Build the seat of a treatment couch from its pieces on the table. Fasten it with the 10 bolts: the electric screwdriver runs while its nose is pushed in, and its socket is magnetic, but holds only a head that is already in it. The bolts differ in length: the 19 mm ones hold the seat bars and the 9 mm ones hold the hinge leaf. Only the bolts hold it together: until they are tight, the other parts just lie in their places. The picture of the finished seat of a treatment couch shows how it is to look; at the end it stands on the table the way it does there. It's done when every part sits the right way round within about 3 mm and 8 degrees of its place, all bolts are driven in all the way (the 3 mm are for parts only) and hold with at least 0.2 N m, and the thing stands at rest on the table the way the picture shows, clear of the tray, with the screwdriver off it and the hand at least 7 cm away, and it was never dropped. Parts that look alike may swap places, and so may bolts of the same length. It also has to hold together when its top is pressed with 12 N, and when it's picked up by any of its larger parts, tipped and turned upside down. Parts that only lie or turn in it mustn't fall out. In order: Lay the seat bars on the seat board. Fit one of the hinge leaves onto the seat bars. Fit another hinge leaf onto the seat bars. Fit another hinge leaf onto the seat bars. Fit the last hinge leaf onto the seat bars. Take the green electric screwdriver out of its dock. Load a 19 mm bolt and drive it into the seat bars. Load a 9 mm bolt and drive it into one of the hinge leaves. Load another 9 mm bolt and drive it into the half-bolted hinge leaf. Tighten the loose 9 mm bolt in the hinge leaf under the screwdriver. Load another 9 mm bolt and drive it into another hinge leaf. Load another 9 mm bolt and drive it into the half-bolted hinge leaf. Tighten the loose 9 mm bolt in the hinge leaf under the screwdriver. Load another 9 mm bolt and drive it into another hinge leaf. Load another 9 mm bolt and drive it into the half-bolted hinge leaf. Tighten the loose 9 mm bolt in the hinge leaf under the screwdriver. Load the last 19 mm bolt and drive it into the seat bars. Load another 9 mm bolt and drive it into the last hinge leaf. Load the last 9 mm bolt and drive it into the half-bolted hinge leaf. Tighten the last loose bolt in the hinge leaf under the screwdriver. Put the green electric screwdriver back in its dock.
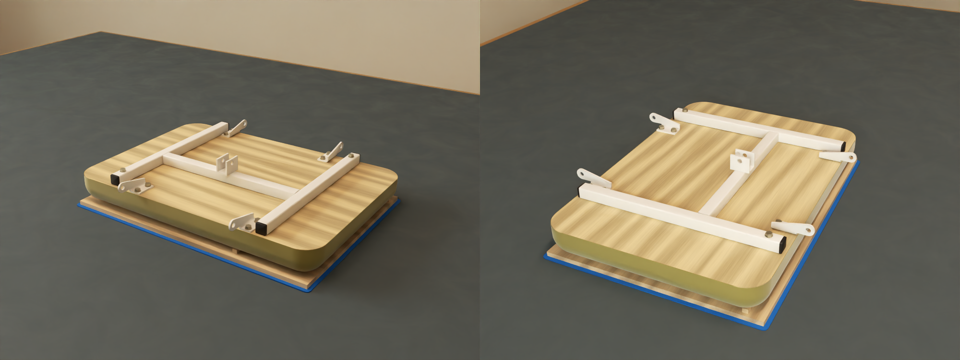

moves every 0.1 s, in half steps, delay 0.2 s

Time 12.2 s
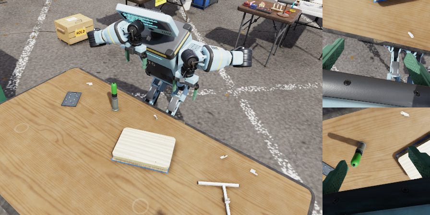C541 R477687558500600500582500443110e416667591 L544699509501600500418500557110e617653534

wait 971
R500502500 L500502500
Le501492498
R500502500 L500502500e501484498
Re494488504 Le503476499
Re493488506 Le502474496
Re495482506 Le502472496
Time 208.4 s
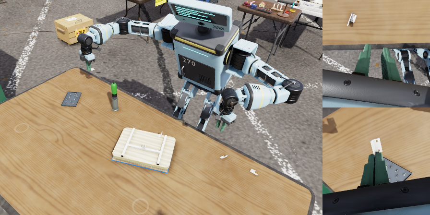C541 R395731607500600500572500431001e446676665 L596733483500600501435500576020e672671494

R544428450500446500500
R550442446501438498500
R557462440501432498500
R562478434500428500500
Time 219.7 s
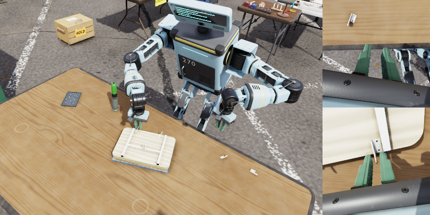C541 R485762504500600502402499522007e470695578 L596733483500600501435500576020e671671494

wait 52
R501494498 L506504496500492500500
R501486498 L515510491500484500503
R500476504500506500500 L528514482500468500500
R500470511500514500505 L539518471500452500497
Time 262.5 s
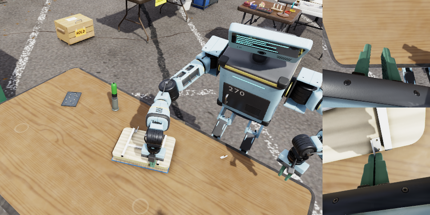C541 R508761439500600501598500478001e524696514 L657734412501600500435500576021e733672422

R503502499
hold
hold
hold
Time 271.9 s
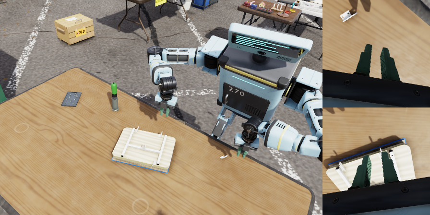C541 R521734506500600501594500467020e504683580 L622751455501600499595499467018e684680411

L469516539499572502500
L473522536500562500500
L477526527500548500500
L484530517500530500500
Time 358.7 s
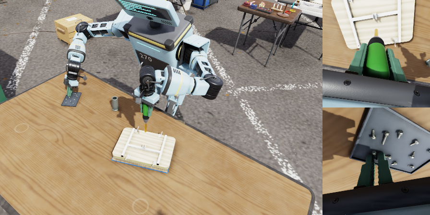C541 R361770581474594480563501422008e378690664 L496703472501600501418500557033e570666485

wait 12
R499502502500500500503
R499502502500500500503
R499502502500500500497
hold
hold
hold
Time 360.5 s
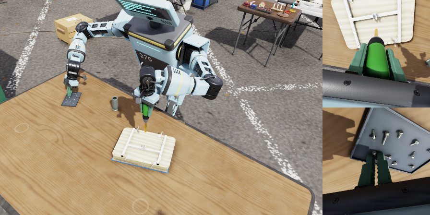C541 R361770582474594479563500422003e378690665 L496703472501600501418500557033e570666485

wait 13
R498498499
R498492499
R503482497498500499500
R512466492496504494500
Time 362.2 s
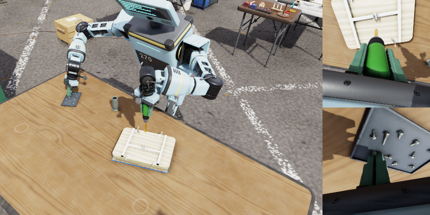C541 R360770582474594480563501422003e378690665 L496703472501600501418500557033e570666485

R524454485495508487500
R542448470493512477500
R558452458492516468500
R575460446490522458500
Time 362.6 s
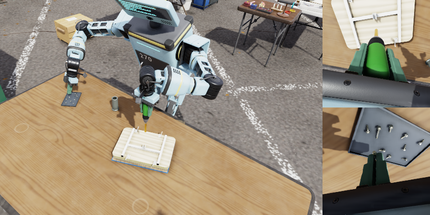C541 R363763580478595478561496421003e378688665 L496703472501600501418500557033e570666485

R584470439491526452500
R590478440492526448500e492516459
R591484442496526446500 Le502492501
R589488439500524445500 L499498502
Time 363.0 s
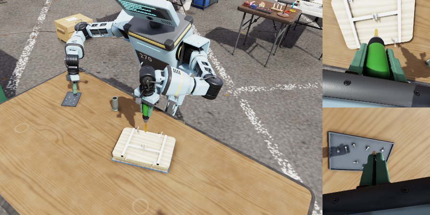C541 R379754569503596473542475413003e377689660 L496703472501600501418500557033e570666485

R583488436502524446500 L493496506
R583492436504524447500 L482500516
R581482436508522449500 L467492529
R582476438510520448500 L451490546
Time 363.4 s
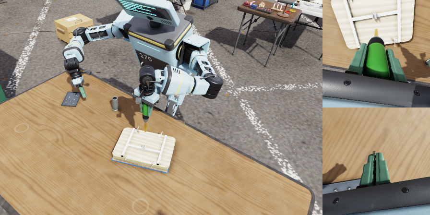C541 R399751556536588469512463408003e376695649 L496703473501600501418500557033e570665485

R583470441512518448500e508532442 L439492558
R583472443515516447500 L433494566e436490500
R583472443516514450500 L430494567
R581472446516510455500 L425488570
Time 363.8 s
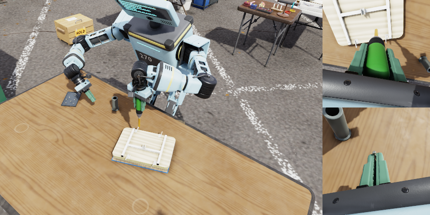C541 R419746540566568468481475405003e379704633 L484702484501600501418500557033e557664484

R576482457516508459500 L424494571
R558484463511506470500 L426492572e420484517
R542492475508504482500 L430494574
R527498488504502491500 L432494573
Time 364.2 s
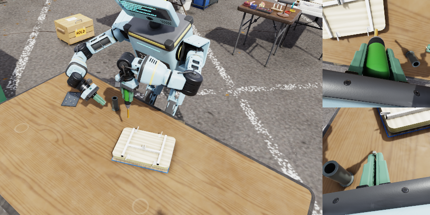C541 R436740529583548470468495405003e385711622 L467700499501600501418500557033e539661487

R515500496 L431496570
L433500566
R500502500 L441504559
L451506546e450494528
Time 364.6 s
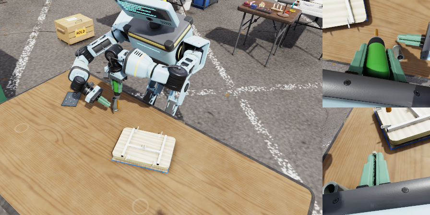C541 R441740527585543470467500406003e386713620 L452700515501600501418500557033e522660493

Re498496499 L466508531
L485506515
L493502506499500502500
hold
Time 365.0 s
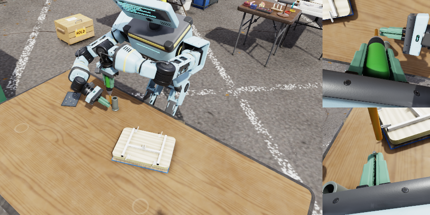C541 R441740527585543470467500406003e386712620 L442701524501600501418500557033e514658498

hold
hold
hold
hold
hold
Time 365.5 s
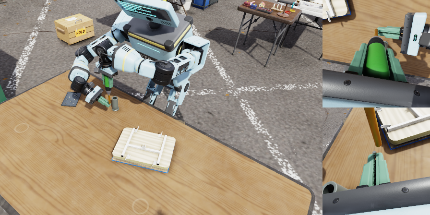C541 R441740527585543470467500406003e386713620 L442702524500600500418500557033e514659498

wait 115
L500500504
L498504510
L498506514
L498508514
L499508508
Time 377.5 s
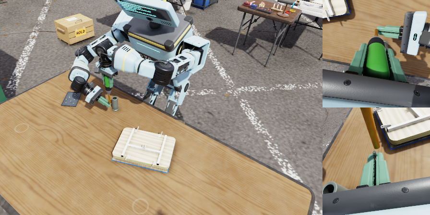C541 R441740527585543470467500406003e386713620 L442703526500600500418500557033e513660499

R500498500 L500508504
L500506500
L500506500
R500498500498500495500 L500506500
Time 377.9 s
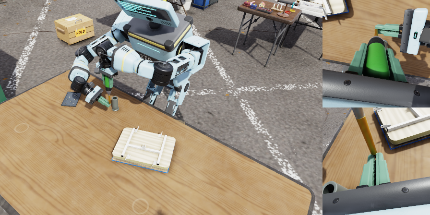C541 R441740527585543470467500406003e386713620 L441705527500600500418500557033e512660499

R502496501496500489500 L499506502
R503496499493500482500 L499506502
R503496497491500476500
R505496498489500471500 L499504502
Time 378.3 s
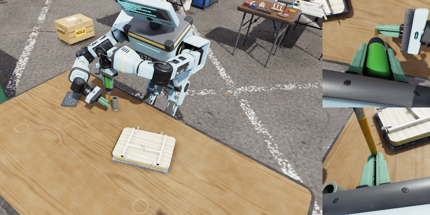C541 R441740527587539470467500406003e387714620 L442705527501600500418501557033e512661499

R507496499488500468500
R504498500488500468500 L497504501
R504496500490500469500
R504496500492500474500 L498506499
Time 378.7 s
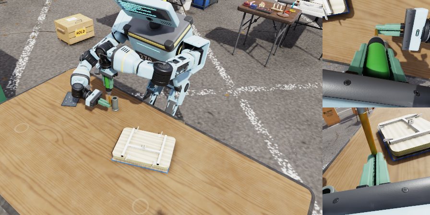C541 R442741527593514467467500406003e393723621 L441706527501600500418501557033e512661499

R505496498492500479500 L501506498
R503494499495500487500 L501508498
L500510500
L499510502
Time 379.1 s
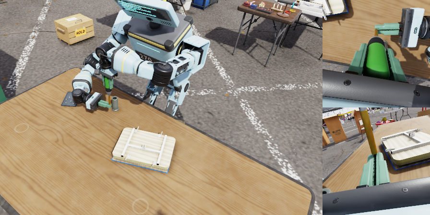C541 R443741526594498467467500406003e398728620 L441706527501600500418500557033e512661499

R500496500 L500510500
L503510499
hold
L503504499
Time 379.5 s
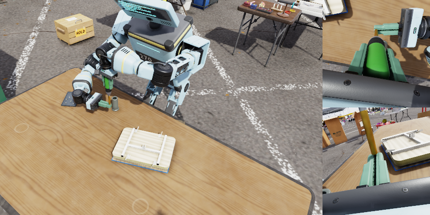C541 R443741526594499467467500406003e398728620 L441707527500600501417500556033e512662499

L503500499
L501498498
L501498498
hold
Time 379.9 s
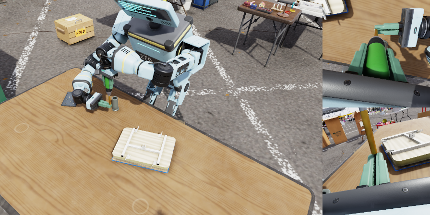C541 R443740526594499467467500406003e398728620 L442706527500600501417500556033e513661499

L500502500
hold
hold
hold
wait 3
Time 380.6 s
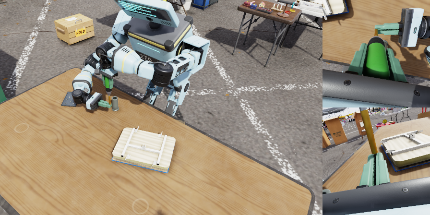C541 R443740526594498467467500406003e398728620 L442705527501600500418500557033e513661499

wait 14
L500502500
L500500500
L498494499
L499488497
L498486495
L495484491
L495486491
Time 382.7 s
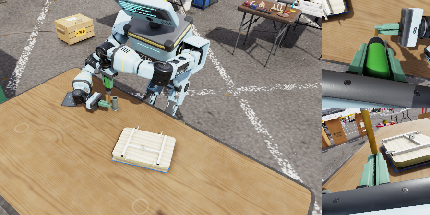C541 R443740526594498467467500406003e398728620 L441704526500600500418500557033e512660499

L496490494
L497494497
hold
hold
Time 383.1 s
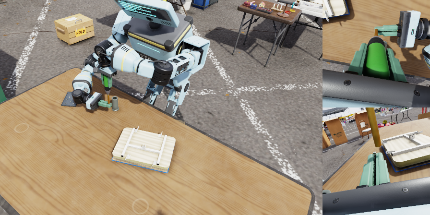C541 R443740526594498467467500406003e398728620 L440702525501600500418500557033e512660499

hold
hold
L500498500
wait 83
L503500503
L506504507
L509508509
L509510510
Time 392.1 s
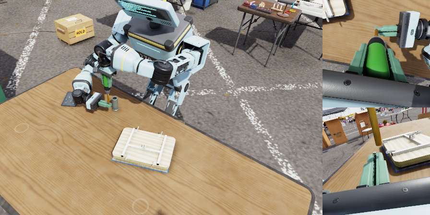C541 R443740526594498467467500406003e398728620 L440702525500600500418500557033e512660499

L506510507
L503508503
L500506500
L499504502
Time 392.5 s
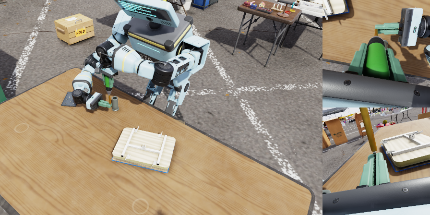C541 R443740526594498467467500406003e398728620 L442704527500600500418500557033e513661498

R500498500 L499504502
L497504501
R500496500499500502500 L498504499
hold
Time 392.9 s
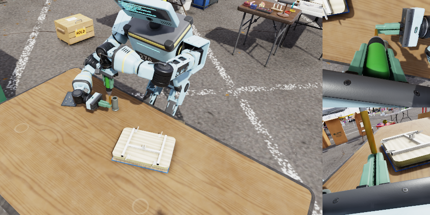C541 R443740526594498467467500406003e398728620 L442705527501600500418501557033e513662499

R502494501501500503500 L501504498
L500506500
R500496500 L498506499
R500496500500498500500 L498508499
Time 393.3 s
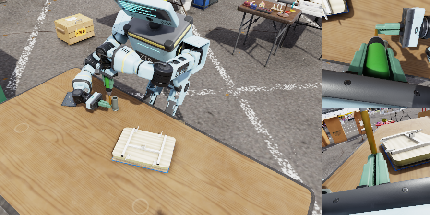C541 R443740527594501466466500406003e397727621 L442706527501600501418500557033e513662499

L500510500
L500512500
L502512501
R502496501
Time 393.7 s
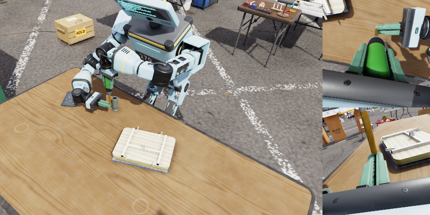C541 R442740527594502467467500406003e397727621 L442706527501600500418500557033e513662498

L503508499
L503506497
L503504499
L502500501
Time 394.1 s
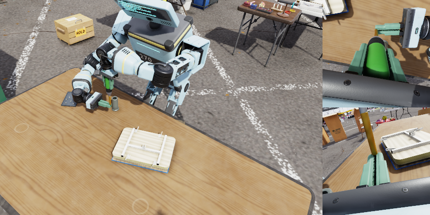C541 R443740527594502467467500406003e397727621 L442707527500600501417500556033e513663498

L500498500
L501498498
R500502500500500500500 L500500500500500500500
R500502500
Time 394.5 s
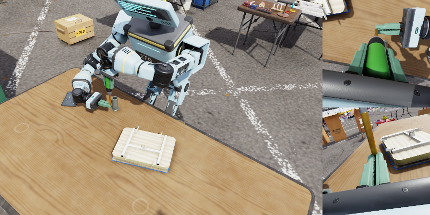C541 R443740527594501467467500406002e397727621 L442706527500600501417500557033e513662498

hold
hold
hold
hold
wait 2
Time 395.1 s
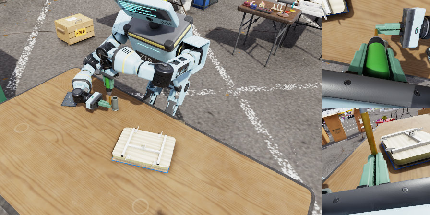C541 R443740526594502467467500406002e397727621 L442706527500600501417500556033e513662498

hold
hold
hold
L502500501
L504500502498500499500
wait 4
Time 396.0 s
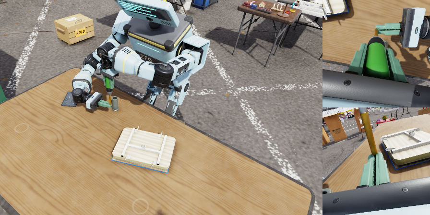C541 R443740526594502467467500406002e397727621 L442706527500600500417500556033e513662498

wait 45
R500498500500500500506
hold
hold
hold
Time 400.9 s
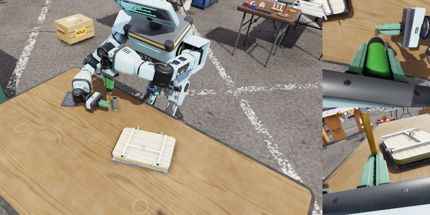C541 R443740526594502467467500406007e397727620 L443706527500600500417500556033e513662498

R497498503 L500498500
R491498505 L502490501
R481500509501500503500 L507482499
R467506516502500505500 L511474496
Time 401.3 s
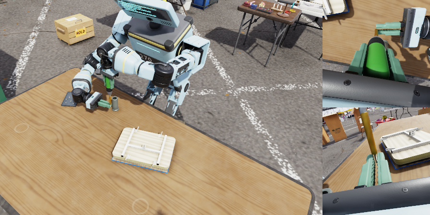C541 R442740527594502467467500406007e397727621 L442706527500600500417500556033e513662498

R451512526506500516500 L523474488
R438518536509500528500 L539480480
R430526543513500539500 L561492470
R427536551517500549500 L579510461
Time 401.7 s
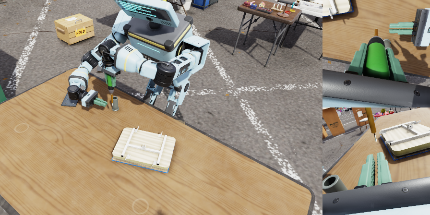C541 R433742531594512467467500406007e393724624 L447701525501600500417501556033e515660497

R423536555519498555500 L588520456e590514459
R419532558520498557500e460434541 L588518456
R413526562520500559500 L588514456
R409516562520500559500 L590516455
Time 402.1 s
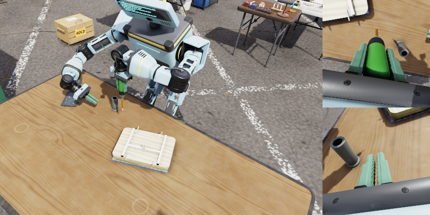C541 R417749542582549472468500405007e384713633 L464704517500600500417500556033e532662489

R410516565521498560500 L592520456
R407510561521498560500 L592514456
R405514561522498558500 L589512457
R407524557520498557500 L585514457
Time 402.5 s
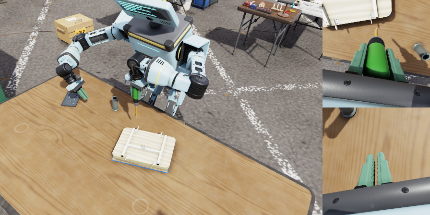C541 R394753558547587484468499405007e377698643 L487708506500600500417500556033e559667484

R418534551518498552500e495480515 L583514456
R432544544516498542500 L586514455
R449546532512500532500 L586514455
R471544522507500518500 L583516461
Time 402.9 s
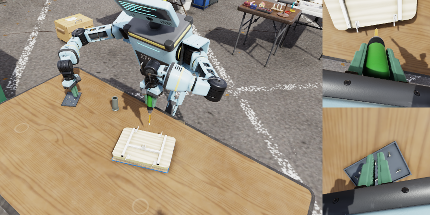C541 R376760569510599497470500405007e376693647 L506711496500600500417500556033e581670487

R486534511504500511500 L572516466
R494520504 L554516476
R500512500 L535514485
L518512495e517496510
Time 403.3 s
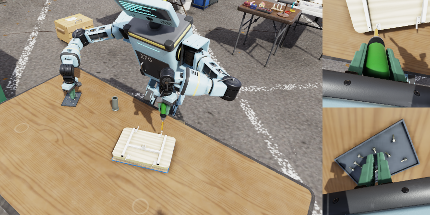C541 R371767572500600500470501405007e376695647 L520715489500600500417500556033e595671492

L506508501
hold
L500500500
hold
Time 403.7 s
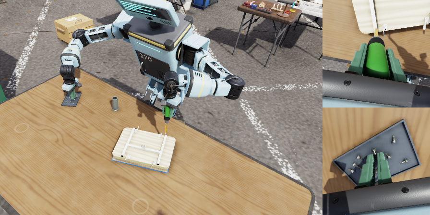C541 R371768572500600500469501405007e376695647 L524718488501600500417500556033e600672495

hold
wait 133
R499504502
R499508502
R499512502
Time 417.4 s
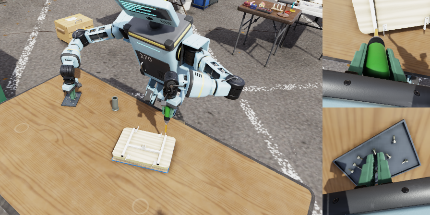C541 R371768572500600500469501405007e376695647 L524718488501600500417500556033e600672495

R499512502
R500510500
R500506500
hold
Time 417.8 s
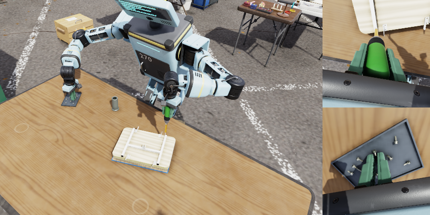C541 R371771572500600500469501405007e377696647 L524718488501600500417500556033e600672495

hold
R500500500500498500500
hold
hold
hold
